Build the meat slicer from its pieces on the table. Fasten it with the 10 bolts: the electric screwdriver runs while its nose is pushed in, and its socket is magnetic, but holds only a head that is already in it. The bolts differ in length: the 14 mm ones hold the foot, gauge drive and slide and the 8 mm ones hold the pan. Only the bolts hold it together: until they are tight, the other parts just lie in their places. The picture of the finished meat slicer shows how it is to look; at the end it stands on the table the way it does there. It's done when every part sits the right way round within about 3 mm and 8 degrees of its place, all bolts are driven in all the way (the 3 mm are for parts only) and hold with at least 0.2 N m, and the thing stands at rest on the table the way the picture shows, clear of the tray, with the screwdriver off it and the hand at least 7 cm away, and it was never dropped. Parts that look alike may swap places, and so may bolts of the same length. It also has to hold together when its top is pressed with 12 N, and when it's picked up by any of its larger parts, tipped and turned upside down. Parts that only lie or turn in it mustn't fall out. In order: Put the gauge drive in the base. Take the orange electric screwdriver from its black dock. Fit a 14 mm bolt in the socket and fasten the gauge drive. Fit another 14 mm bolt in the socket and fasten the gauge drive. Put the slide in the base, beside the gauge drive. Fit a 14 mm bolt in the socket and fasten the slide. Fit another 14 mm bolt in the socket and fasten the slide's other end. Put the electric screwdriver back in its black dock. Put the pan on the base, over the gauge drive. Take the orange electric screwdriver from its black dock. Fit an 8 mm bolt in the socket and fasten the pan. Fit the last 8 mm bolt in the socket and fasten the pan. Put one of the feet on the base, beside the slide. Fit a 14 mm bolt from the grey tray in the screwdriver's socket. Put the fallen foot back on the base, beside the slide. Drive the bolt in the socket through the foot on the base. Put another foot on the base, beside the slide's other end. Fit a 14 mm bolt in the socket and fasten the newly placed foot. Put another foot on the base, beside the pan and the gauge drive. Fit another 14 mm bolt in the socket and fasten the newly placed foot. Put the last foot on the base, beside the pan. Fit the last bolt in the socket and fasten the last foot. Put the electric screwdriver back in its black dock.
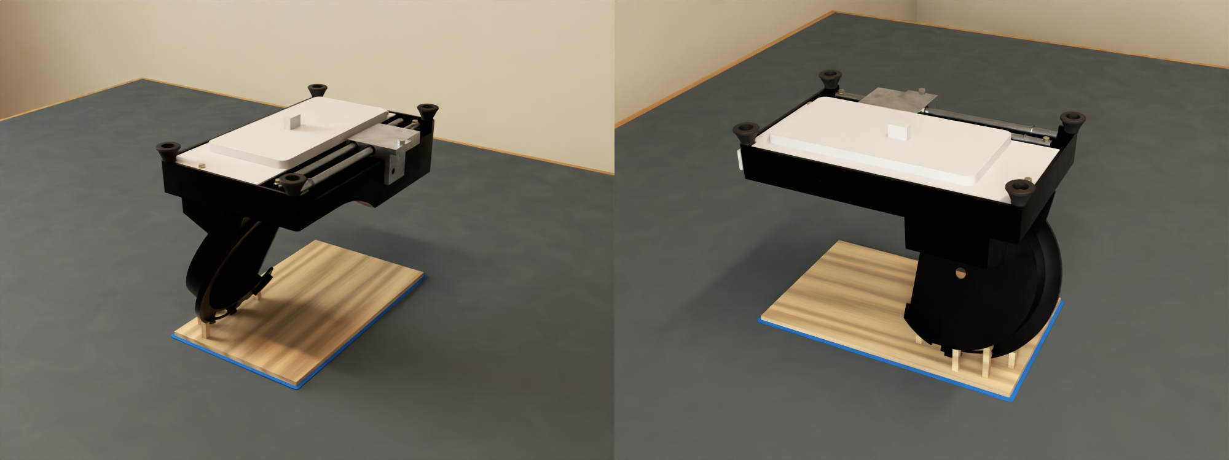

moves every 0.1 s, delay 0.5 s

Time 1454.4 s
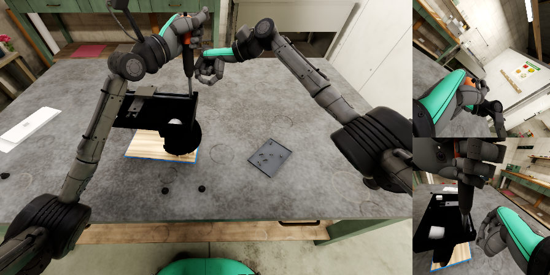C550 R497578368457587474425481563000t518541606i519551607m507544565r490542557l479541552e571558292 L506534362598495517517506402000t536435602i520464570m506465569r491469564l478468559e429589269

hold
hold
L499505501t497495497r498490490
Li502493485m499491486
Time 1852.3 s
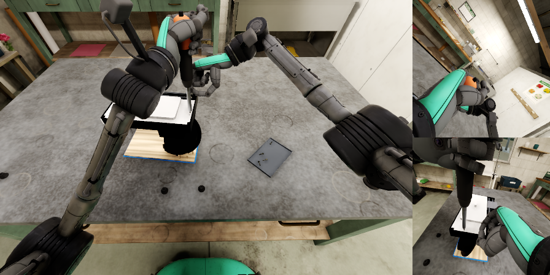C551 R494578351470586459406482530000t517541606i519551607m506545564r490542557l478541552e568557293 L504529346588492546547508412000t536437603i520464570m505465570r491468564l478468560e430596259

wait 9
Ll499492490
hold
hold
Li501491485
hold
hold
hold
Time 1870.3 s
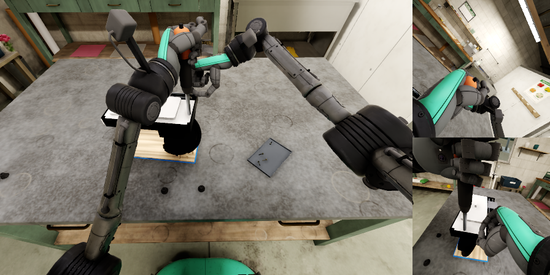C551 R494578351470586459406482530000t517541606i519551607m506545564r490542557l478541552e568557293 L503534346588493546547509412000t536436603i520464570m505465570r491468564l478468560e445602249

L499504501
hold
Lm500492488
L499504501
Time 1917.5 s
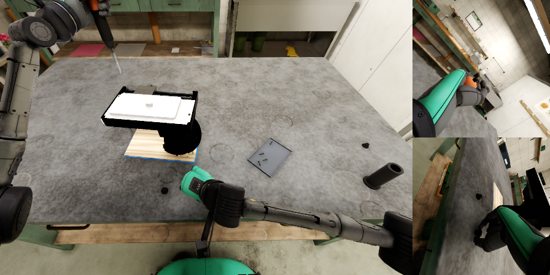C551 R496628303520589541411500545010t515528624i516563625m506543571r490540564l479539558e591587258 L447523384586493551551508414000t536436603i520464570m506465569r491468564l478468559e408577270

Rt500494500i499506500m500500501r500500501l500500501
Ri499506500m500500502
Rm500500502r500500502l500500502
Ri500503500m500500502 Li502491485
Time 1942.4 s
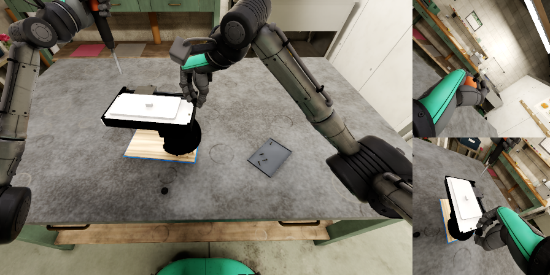C551 R494569338497600499439499579017t516531624i524564625m506564625r490541563l478539557e572568286 L447523384586493551551508414000t536436603i519464570m505465569r491468564l478468559e408577270

R500516512501504500500
R500514505m500498499 Lm501492488
R501508501501502500500
hold
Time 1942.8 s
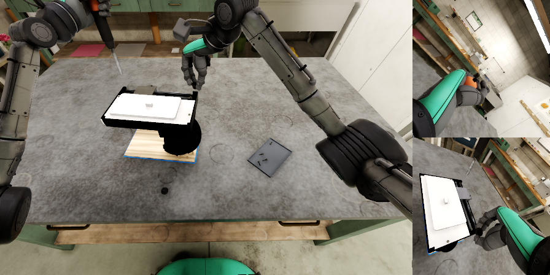C551 R494570358496600498440499580017t516531624i524564625m506564625r490541563l478539557e566563291 L447523384586493551551508414000t536436603i520464570m505465569r491468564l478468559e408577270

hold
hold
hold
Lm500492488
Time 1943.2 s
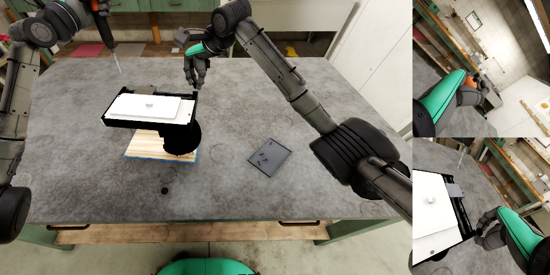C551 R493576365496600499444498583017t516531624i524564625m506564625r490541563l478539557e564564291 L447523384586493551551508414000t536436603i520464570m506465569r491468564l478468559e408577270

Lr501487490
R500499499
hold
Lr500487491
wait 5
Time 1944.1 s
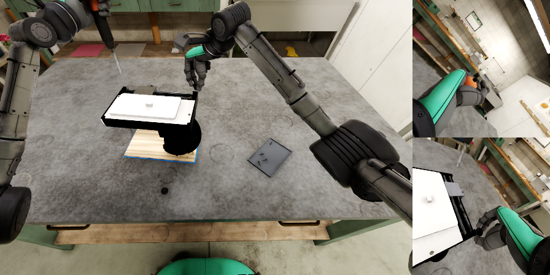C551 R494577365496600500445498583017t516531624i524564625m506563625r490541563l478539557e564564291 L447523384586493551551508414000t536436603i520464570m505465569r491468563l478468559e408577270

Lm499492488
hold
hold
hold
Li501490486
Lm500492488r499487491
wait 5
R500502500502500500500
R500505501503500501500 Li502491486
R501507501503500501500 Ll500491491
R501507501 Lm501492488r500487491
R501505500
hold
hold
Rm500499500
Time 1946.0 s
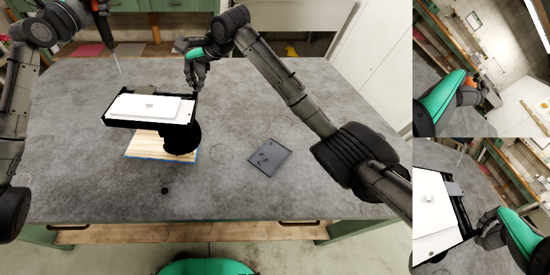C551 R493578365496600502445496583017t516531624i524564625m506563625r490541563l478539557e565565290 L447523384586493551551508414000t536436603i520464570m505465569r491468564l478468559e408577270

hold
Lm500492488
hold
hold
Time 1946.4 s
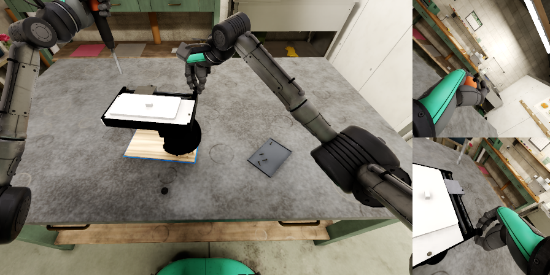C551 R494580366495600504445494583017t516531624i524564625m506563625r490541563l478539557e565566289 L447523384586493551551508414000t536436603i520464570m506465570r491468564l478468560e408577270

hold
hold
hold
Ll500492490
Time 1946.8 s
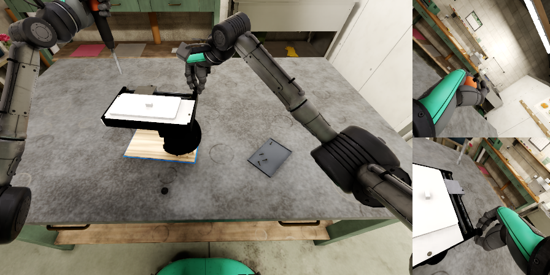C551 R494580366495600504445494583017t516531624i524564625m506564625r490541563l478539557e565566289 L447523384586493551551508414000t536436603i520464570m506465570r491468564l478468560e408577270

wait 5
Lm499492488
hold
hold
hold
hold
Lm500492488
Li502491485
Lr501487492
hold
hold
Lr500487491
Lm500492488
Ll501492490
R500499499501500500500
R500500499501500499500
R500501499501500498500
R500501499
Lm501492488
R500500499
Rt500501500
Rt500501500i500499500m500499500
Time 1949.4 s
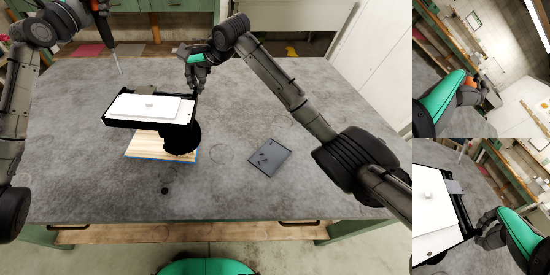C551 R494580366496600505445494583017t516531624i524564625m506564625r490541563l478539557e565566289 L447523384586493551551508414000t536436603i520464570m505465569r491468564l478468559e408577270

Rt500499500i500501500m500501500
Rt500498500i500502500m500502500 Lm500492488r499487491
Rt500497500i500503500m500503500
Rt500497500i500503500m500503500
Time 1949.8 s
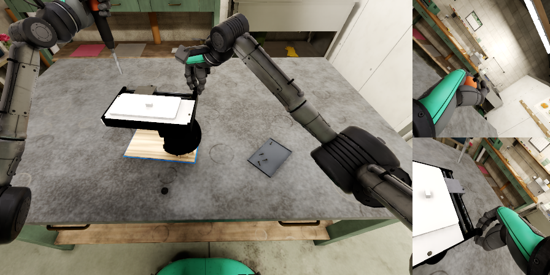C551 R494580366497600505445494583017t516531624i524564625m506564625r490541563l478539557e565566289 L447523384586493551551508414000t536436603i520464570m506465570r491468564l478468559e408577270

Rt500495500i500504500m500504500r500500501l500500501 Ll500492491
Rr500500502
Rl500500502
Lm499492488
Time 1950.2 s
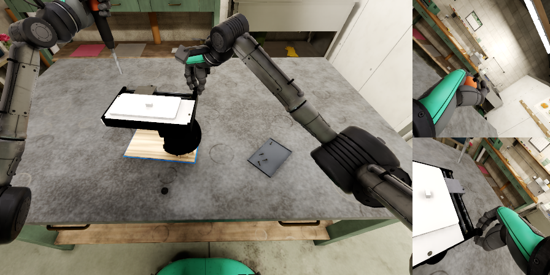C551 R494581365497600505445494583019t516530624i524564625m506565625r490541563l478539557e565566289 L447523384586493551551508414000t536436603i520464570m506465569r491468564l478468559e408577270

R500498500r500499501l501500501 Li501490486
R501496500
R501490499
R501482498
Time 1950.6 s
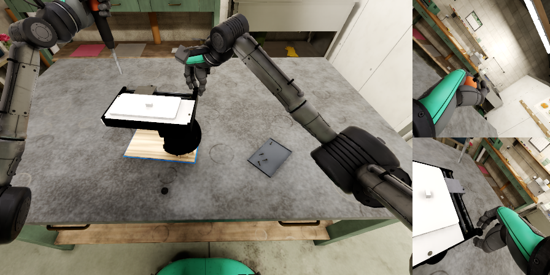C551 R494581365497600505445494583029t515525625i524569625m506569626r490541564l478539558e565566289 L447523384586493551551508414000t536436603i520464570m506465570r491468564l478468559e408577270

R501478498 Lr500487491
R501480499
R501487499 Lm500492488
R501494500 Ll501492490
hold
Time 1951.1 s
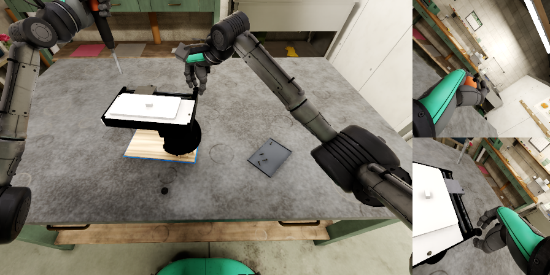C551 R494579365497600505445494583030t515524624i524569625m506570626r490540566l479539560e565566289 L447523384586493551551508414000t536436603i519464570m505465570r491468564l478468560e408577270

Li502491485
R500499499 Lm501492488l499490490
hold
hold
